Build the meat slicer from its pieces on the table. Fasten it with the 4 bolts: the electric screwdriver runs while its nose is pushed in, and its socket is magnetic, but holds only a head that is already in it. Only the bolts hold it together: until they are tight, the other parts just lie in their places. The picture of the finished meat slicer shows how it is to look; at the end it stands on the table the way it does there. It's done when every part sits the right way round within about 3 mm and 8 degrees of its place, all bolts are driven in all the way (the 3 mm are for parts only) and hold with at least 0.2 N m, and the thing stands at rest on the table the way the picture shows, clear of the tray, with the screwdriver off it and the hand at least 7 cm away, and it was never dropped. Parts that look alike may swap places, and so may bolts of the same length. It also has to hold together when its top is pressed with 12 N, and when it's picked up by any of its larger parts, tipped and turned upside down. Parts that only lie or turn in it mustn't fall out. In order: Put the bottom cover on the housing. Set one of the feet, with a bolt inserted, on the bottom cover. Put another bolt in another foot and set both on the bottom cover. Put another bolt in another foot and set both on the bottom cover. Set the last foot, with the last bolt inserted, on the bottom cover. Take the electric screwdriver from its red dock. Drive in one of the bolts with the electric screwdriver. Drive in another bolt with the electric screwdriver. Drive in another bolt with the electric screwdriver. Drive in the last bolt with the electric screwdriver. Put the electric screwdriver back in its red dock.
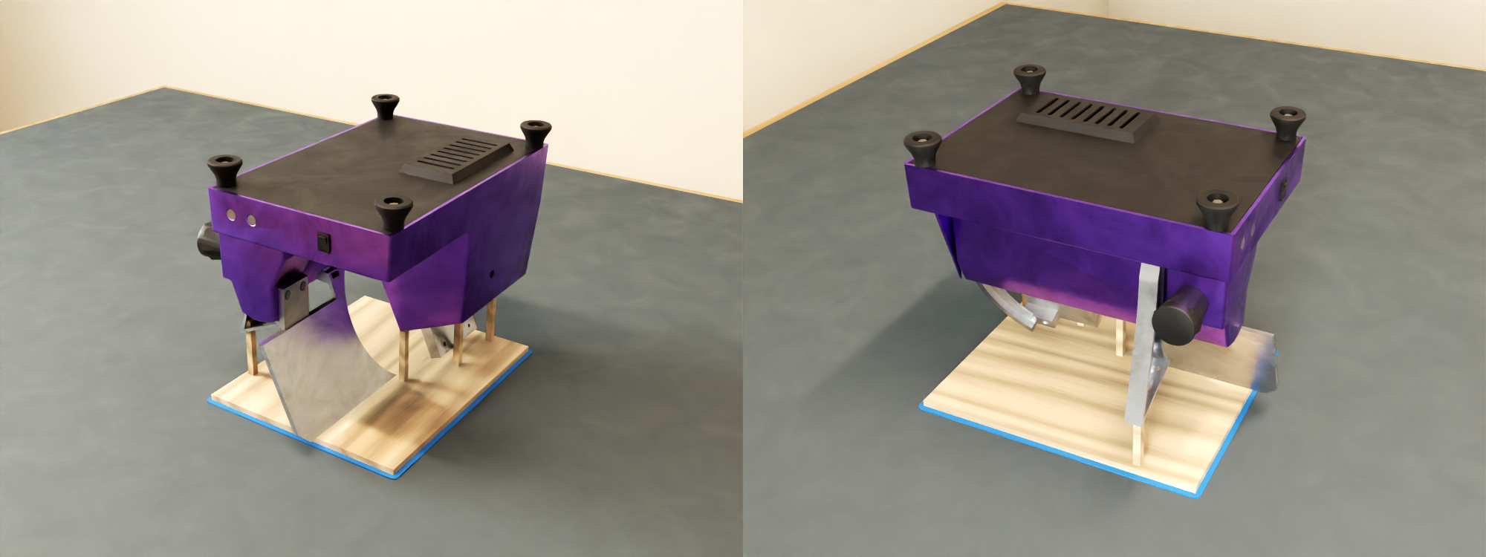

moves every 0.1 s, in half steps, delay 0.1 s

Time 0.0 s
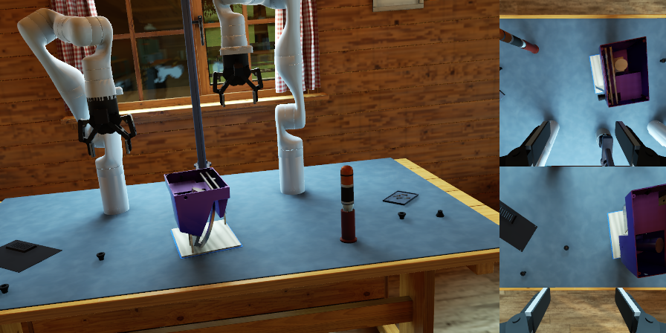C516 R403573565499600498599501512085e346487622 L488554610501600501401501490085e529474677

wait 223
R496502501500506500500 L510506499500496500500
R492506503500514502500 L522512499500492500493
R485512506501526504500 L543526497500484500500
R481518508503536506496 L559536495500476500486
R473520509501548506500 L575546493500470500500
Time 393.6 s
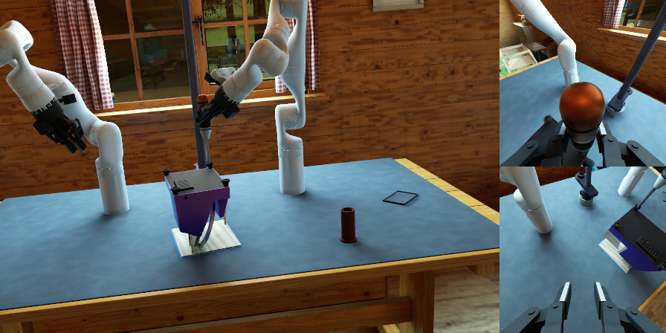C516 R374570579529588536589488457033e322494625 L459564621435556552563502577035e532482646

hold
hold
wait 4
L500502502
L500506502
L500508500
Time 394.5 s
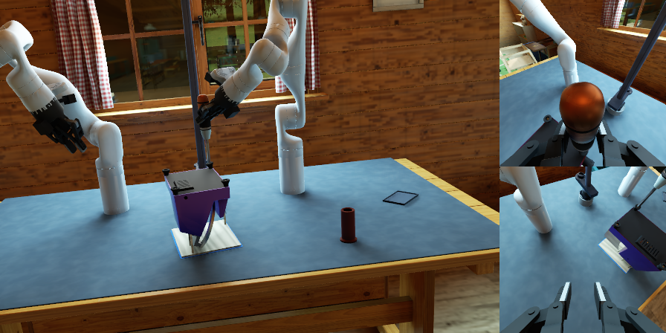C516 R374570579529588536589488457033e322494625 L459564621435556551563502577035e532482646

L500508500
L500508500
L500508500
L500508500
L502510500
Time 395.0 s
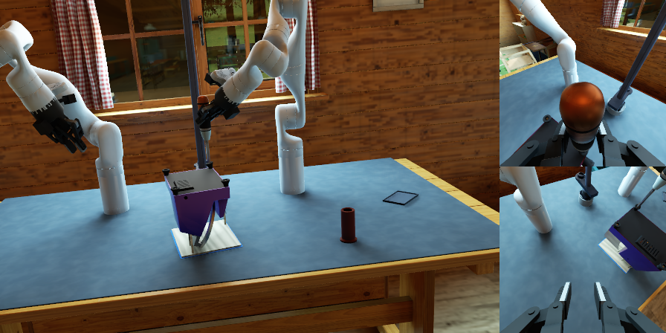C516 R374570579529588536589488457033e322494625 L459565622435556552563502577035e532482645

hold
L500510500
L500512500
hold
hold
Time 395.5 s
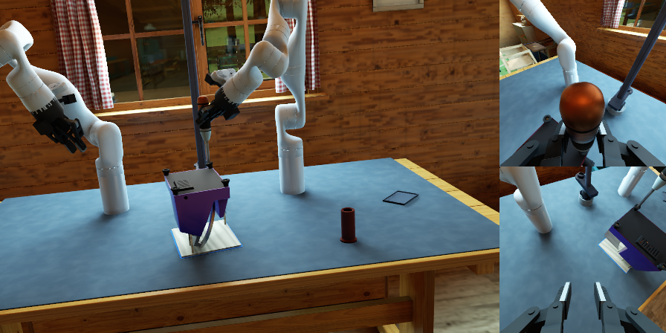C516 R374570579529588536589488457033e322494625 L459565622435556552563502577035e532482645

hold
hold
L502510500
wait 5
L502512498
hold
hold
L502510500
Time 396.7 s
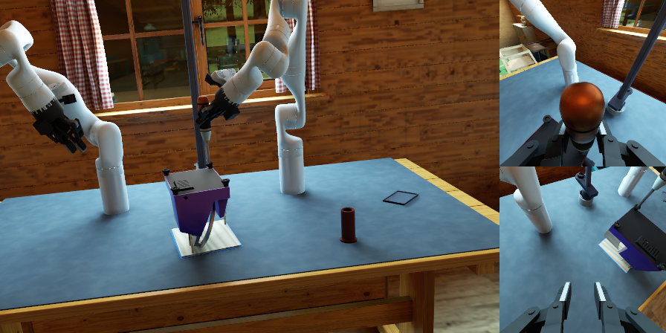C516 R374570579529588536589488457033e322494625 L459565622435556552563502577035e532483645

hold
hold
L500512500
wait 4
L502510500
hold
L502512500
hold
hold
L502510498
hold
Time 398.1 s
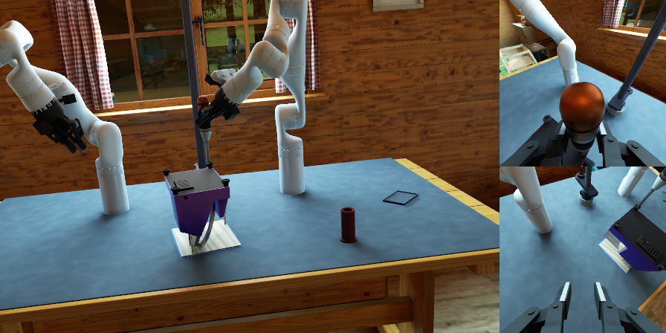C516 R374570579529588536589488457033e322494625 L459565622435556552563502577035e532482645

hold
L502512500
hold
L502510500
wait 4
L502512500
hold
hold
hold
Le484500498
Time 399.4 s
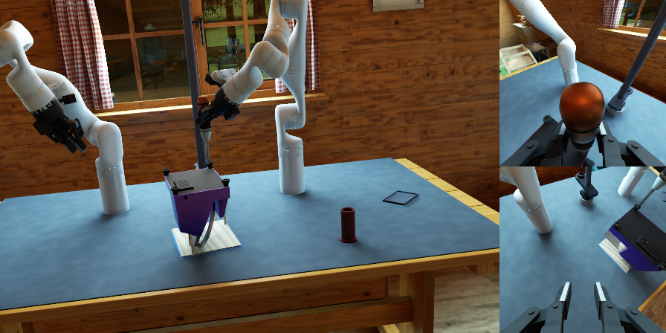C516 R374570579529588536589488457033e322494625 L459565622435556552563502577035e532483645

L502510498
L502506498
L502500498
L500492500
L500486500
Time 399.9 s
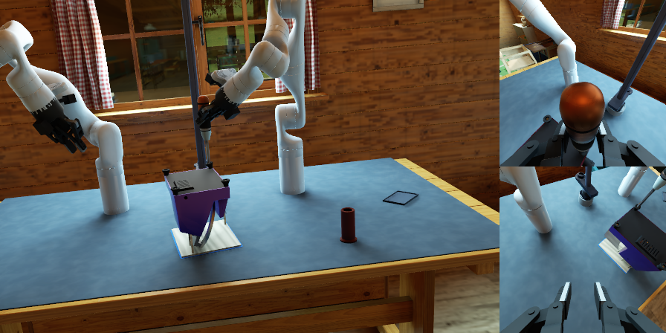C516 R374570579529588536589488457033e322494625 L459564621435555552563502577035e530482645

L500482500
L500476502
L500480502
L500486502
L500492500
